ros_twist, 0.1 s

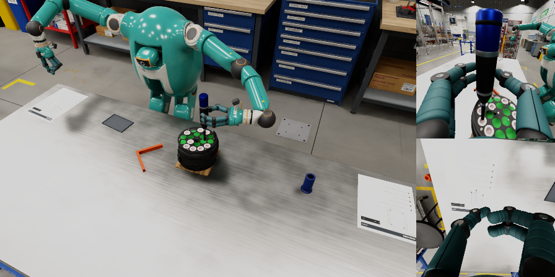R 367 -472 227, 0 1 -100, -10 100 1, 0, tips 0 0 145, 12 11 108, -12 11 109. L 481 481 314, 26 -97 -1, -97 -26 1, 28, tips 0 23 145, 12 -22 146, -12 -23 146. Base. Camera 1305 865 1007, -68 -31 -67, -41 91 -1

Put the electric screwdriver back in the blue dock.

right_twist: {linear: {x: 0.000, y: 0.000, z: 0.000}, angular: {x: 0.00, y: 0.00, z: 0.00}}
right_gripper: {position: 0.000}
right_thumb: {thumb_x: 0.000, thumb_y: 0.000, thumb_z: 0.000}
right_index: {index_x: 0.000, index_y: 0.000, index_z: 0.000}
right_middle: {middle_x: 0.000, middle_y: 0.000, middle_z: 0.000}
left_twist: {linear: {x: 0.000, y: 0.000, z: 0.000}, angular: {x: 0.00, y: 0.00, z: 0.00}}
left_gripper: {position: 0.014}
left_thumb: {thumb_x: 0.000, thumb_y: 0.000, thumb_z: 0.000}
left_index: {index_x: 0.000, index_y: 0.000, index_z: 0.000}
left_middle: {middle_x: 0.000, middle_y: 0.000, middle_z: 0.000}
cmd_vel: {linear: {x: 0.000, y: 0.102}, angular: {z: 0.00}}
